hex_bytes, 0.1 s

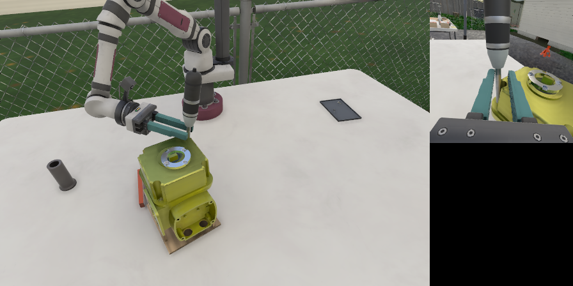R -84 353 455, 93 15 -33, -33 -5 -94, 23. Camera 561, -2 65 76, 100 4 0

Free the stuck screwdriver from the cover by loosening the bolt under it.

7FE8098017237F6820B7F
